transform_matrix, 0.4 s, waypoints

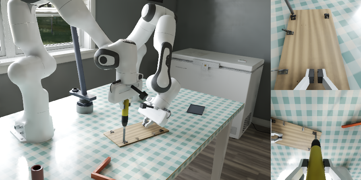R 421 -155 200, 2 0 -100, 0 -100 0, 29. L 407 46 28, -23 -63 -74, -94 34 0, 7. Camera 1085 -1031 635, -55 78 -31, 81 59 5
right matrix: 1.000 0.002 0.016 0.421 0.002 -1.000 0.002 -0.155 0.016 -0.002 -1.000 0.200; gripper: 0.029
left matrix: -0.256 -0.940 -0.226 0.407 -0.696 0.342 -0.632 0.046 0.671 -0.005 -0.742 0.028; gripper: 0.007

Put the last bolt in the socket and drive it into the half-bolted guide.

right matrix: 1.000 0.002 0.017 0.421 0.002 -1.000 0.002 -0.155 0.017 -0.002 -1.000 0.198; gripper: 0.000
left matrix: -0.257 -0.940 -0.226 0.407 -0.696 0.342 -0.632 0.047 0.671 -0.005 -0.742 0.028; gripper: 0.017
